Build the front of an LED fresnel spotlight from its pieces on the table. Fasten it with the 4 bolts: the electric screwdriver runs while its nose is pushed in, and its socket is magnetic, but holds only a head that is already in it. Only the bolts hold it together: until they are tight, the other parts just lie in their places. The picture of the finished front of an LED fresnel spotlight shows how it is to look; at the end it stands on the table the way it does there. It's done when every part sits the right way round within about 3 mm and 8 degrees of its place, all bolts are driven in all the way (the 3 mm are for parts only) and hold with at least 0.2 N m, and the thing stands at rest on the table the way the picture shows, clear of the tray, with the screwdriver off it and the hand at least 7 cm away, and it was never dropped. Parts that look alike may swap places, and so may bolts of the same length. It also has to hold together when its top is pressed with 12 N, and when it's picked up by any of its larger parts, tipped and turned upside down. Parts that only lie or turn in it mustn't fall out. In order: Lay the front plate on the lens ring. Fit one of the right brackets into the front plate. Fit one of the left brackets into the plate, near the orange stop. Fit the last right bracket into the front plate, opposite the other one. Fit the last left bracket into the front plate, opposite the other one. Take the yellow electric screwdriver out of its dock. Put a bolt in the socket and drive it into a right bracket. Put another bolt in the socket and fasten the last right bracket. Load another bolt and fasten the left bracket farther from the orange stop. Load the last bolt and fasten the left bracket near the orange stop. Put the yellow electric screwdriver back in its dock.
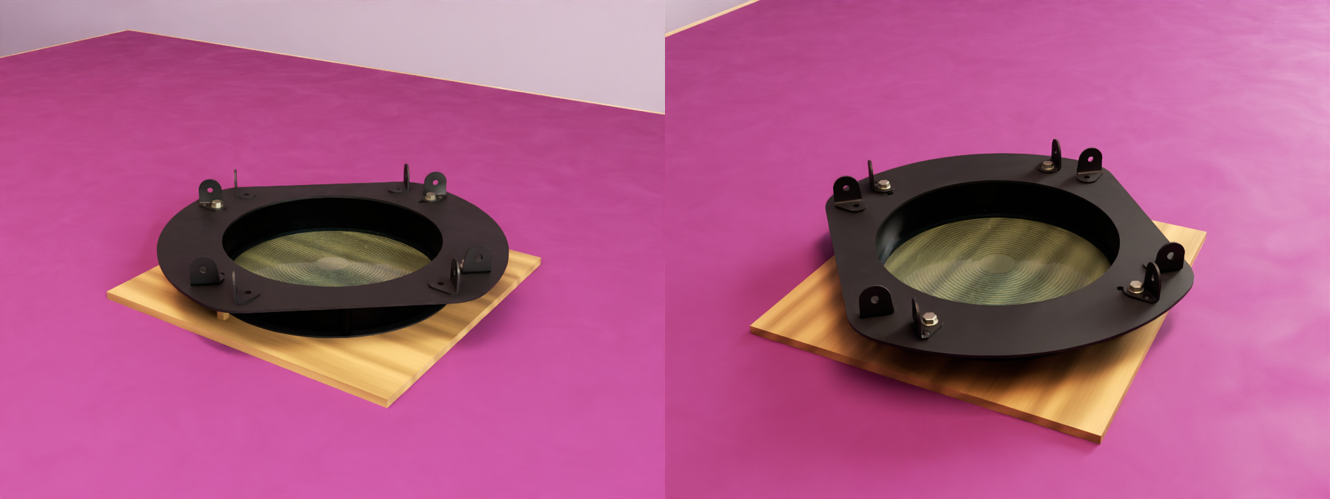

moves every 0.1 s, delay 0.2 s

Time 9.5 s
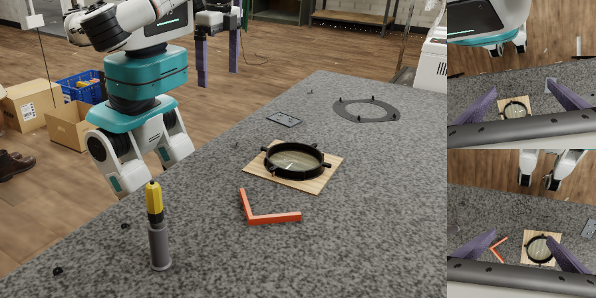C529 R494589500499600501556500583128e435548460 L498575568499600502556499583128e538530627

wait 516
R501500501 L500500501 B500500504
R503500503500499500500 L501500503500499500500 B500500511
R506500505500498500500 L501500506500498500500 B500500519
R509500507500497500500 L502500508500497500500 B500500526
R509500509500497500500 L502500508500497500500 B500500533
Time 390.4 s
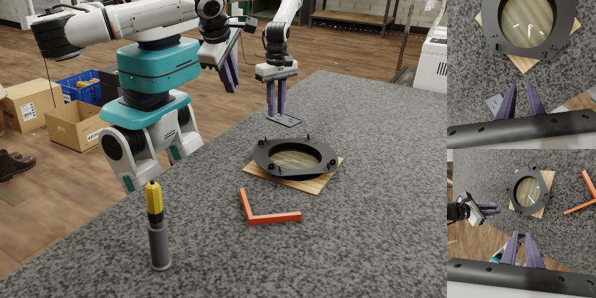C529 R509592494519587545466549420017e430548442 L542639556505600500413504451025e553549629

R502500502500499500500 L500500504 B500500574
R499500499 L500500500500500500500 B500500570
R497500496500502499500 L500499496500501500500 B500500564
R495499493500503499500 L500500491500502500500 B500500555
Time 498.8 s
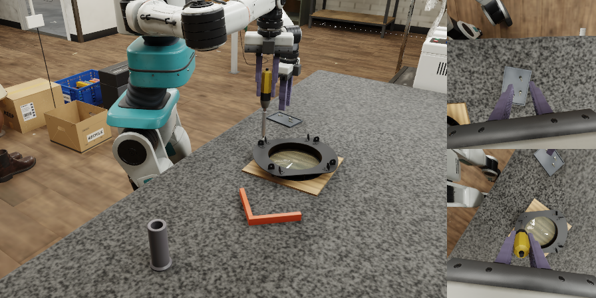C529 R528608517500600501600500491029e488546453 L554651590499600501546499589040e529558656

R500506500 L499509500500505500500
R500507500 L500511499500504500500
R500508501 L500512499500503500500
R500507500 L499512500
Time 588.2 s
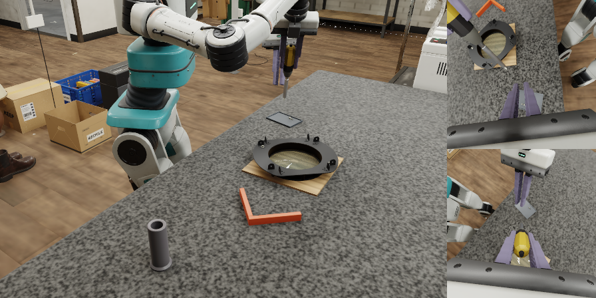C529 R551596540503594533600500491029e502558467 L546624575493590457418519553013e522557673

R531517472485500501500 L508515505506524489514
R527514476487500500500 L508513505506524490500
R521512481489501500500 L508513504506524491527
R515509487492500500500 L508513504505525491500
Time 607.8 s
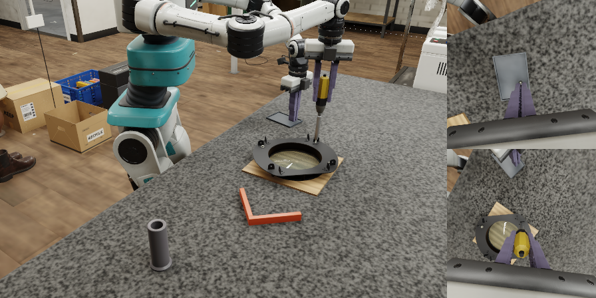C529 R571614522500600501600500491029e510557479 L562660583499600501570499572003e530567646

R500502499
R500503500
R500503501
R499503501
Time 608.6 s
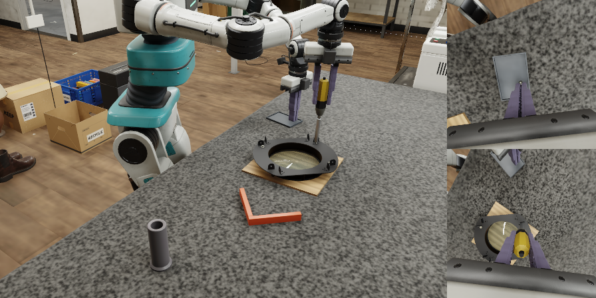C529 R571616522500600501600500491029e510558479 L562660583499600501570499572003e530567646

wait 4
R500502500
R500505500
R500507500
R500508500
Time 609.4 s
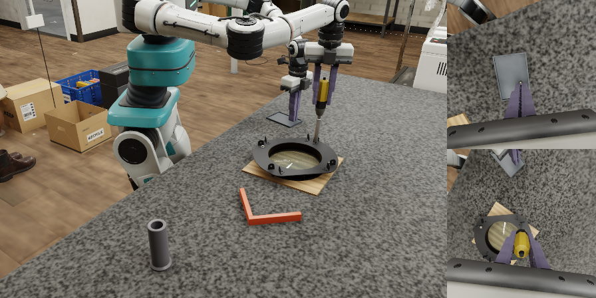C529 R571616522500600501600500491029e510558479 L562660583499600501570499572003e530567646

hold
R500507500
hold
R500508500
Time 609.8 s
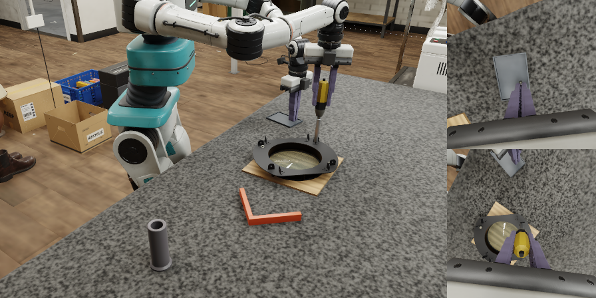C529 R571617522500600501600500491029e510559479 L562660583499600501570499572003e530567646

hold
hold
R500508500
R500509500
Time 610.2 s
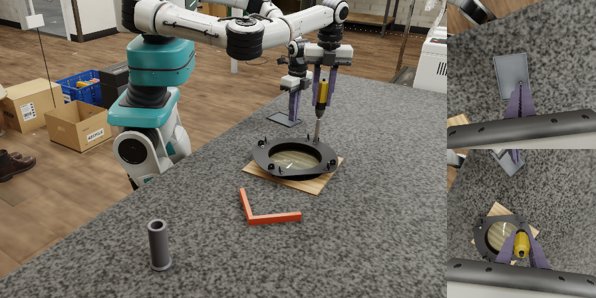C529 R571617522500600500600500491029e510559479 L562660583499600501570499572003e530567646

hold
hold
hold
hold
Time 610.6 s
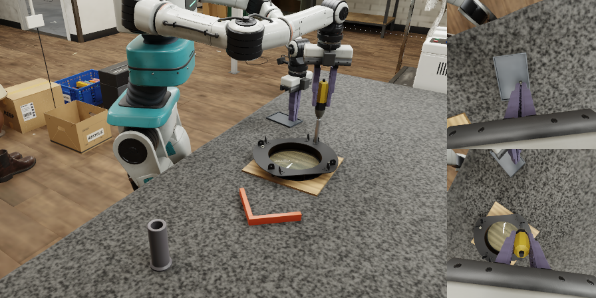C529 R571617522500600500600500491029e510559479 L562660583499600501570499572003e530567646

hold
R500508499
R500509499
hold
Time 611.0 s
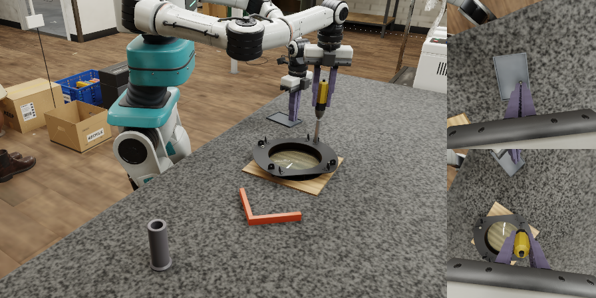C529 R571618522500600500600500491029e510559479 L562660583499600501570499572003e530567646

hold
hold
hold
R500508500
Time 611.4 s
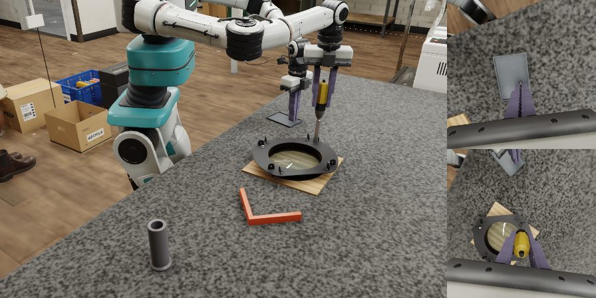C529 R571618522500600501600500491029e510559479 L562660583499600501570499572003e530567646

hold
R500509500
hold
hold
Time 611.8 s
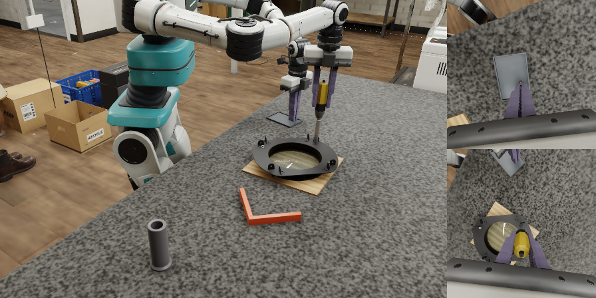C529 R571618522500600500600500491029e510559479 L562660583499600501570499572003e530567646

hold
hold
hold
R501509500
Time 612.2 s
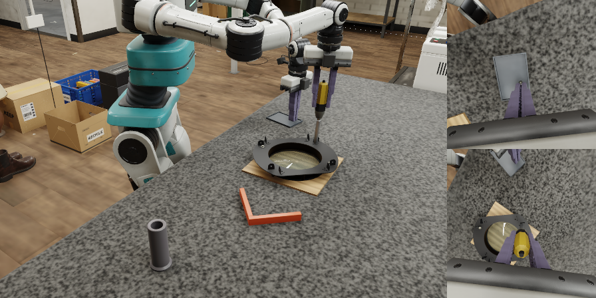C529 R571618522500600500600500492029e510559479 L562660583499600501570499572003e530567646

hold
hold
hold
hold
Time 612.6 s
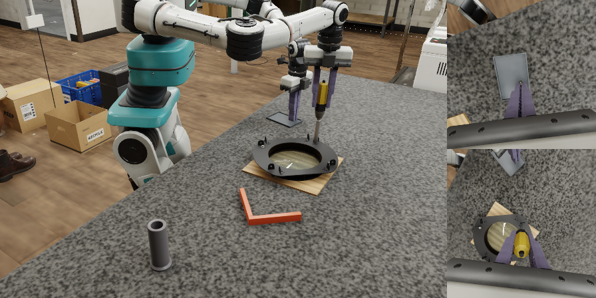C529 R571618522500600500600500491029e510559479 L562660583499600501570499572003e530567646

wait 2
R500508499
R500507499
R500505499
R500501500
R500495499
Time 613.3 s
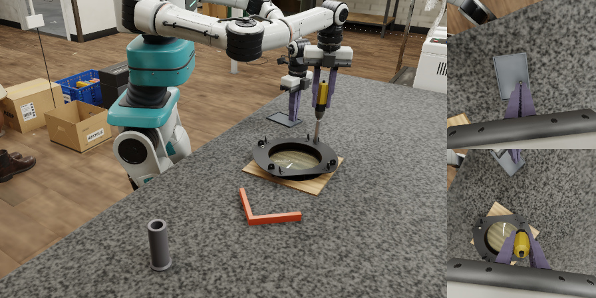C529 R571618522500600501600500491029e510559479 L562660583499600501570499572003e530567646

R500488499
R500480498
R500474499
R500478501
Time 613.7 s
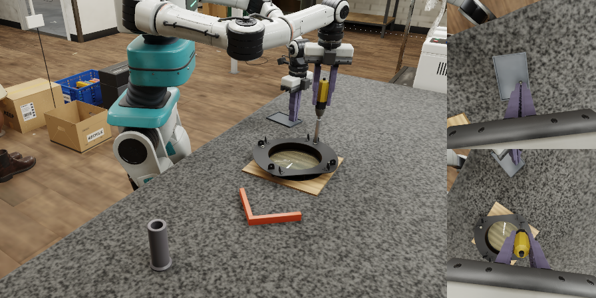C529 R571613522500600501600500491029e510557478 L562660583499600501570500572003e530567646

R500485501
R500491500
hold
R501498500
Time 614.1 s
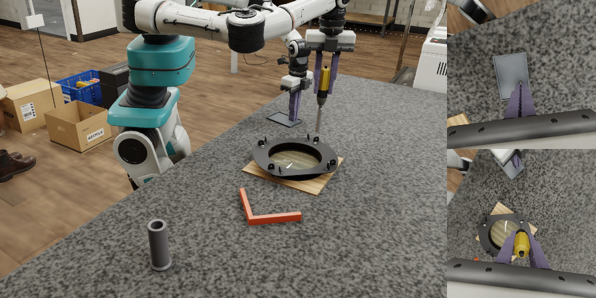C529 R571607522500600501600500491029e510554479 L562660583499600501570499572003e530567646

hold
hold
hold
hold
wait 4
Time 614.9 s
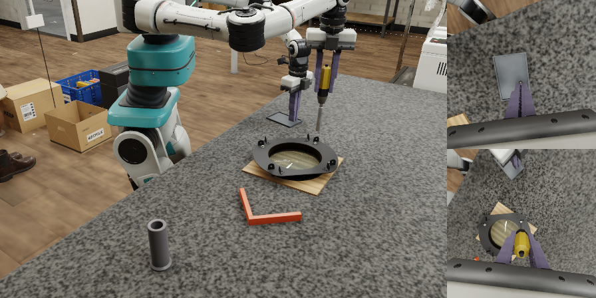C529 R571606522500600501600500491029e510553479 L562660583499600501570499572003e530567646

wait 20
R498498502 L500498500
R495496505502500499500 L500495500
R490493509505500499500 L500488501
R484491515508500499500 L499481500500499500500
R478488521510500499500e490501485 L497477500499496501500
